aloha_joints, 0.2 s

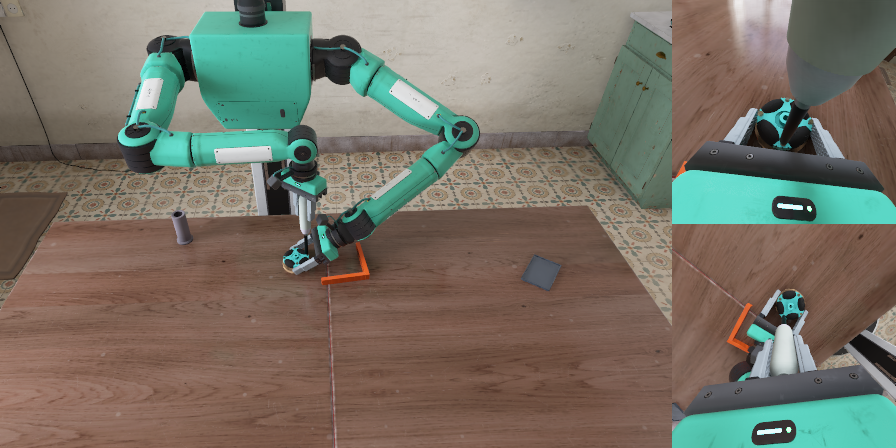R joints 83 -2 -89 92 -97 92 -50, 463 152 182, 0 -1 -100, -58 -81 1, 30. L joints 53 57 -93 109 -59 19 -73, 469 120 17, 14 -84 -52, -99 -16 0, 77. Torso joints 634. Base. Camera 1443 240 989, -76 -1 -65, 0 100 0
[0.919, 0.991, -1.626, 1.901, -1.038, 0.337, -1.280, 0.70, 1.452, -0.033, -1.559, 1.609, -1.691, 1.604, -0.877, 0.27, 0.634, 0.000, 0.000, 0.000]

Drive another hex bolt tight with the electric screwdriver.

[0.923, 0.988, -1.636, 1.897, -1.046, 0.336, -1.272, 0.56, 1.441, -0.030, -1.565, 1.610, -1.702, 1.588, -0.878, 0.18, 0.633, 0.000, 0.000, 0.000]
